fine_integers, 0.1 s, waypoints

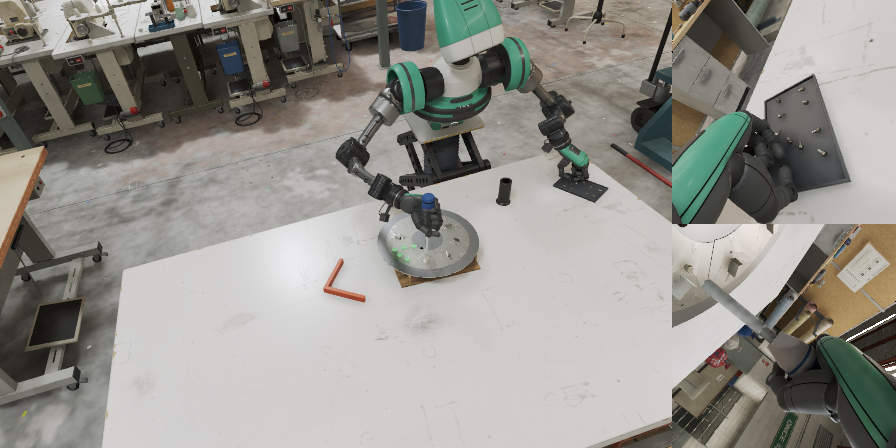R 720 -374 198, 99 -9 -7, 8 98 -16, 0, tips 36 64 103, 20 36 70, 5 35 70, -9 31 66, -21 29 64. L 465 263 -1, 0 0 -100, -75 -66 0, 2, tips 17 -34 106, 18 -60 108, 7 -44 74, -10 -40 66, -21 -39 59. Base. Camera 1562 -770 1064, -75 12 -66, 26 96 -13
71965,-37417,19789,-598,16385,-1954,0,3563,6362,10263,1978,3636,6981,536,3470,6995,-905,3069,6570,-2094,2941,6356,46475,26339,-130,-28605,12959,25,240,1713,-3428,10595,1824,-5952,10752,664,-4385,7419,-964,-4012,6595,-2132,-3863,5926,0,0,0

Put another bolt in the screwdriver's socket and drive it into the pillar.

71982,-37420,19962,-658,16439,-2007,0,3417,6588,10174,2143,4367,5661,471,4276,5712,-1007,3991,5097,-2197,3839,4776,46311,26276,-265,-28627,12972,71,0,1712,-3811,10596,1844,-5337,10744,659,-4332,7367,-970,-4125,6483,-2098,-3863,5876,-56,-43,2
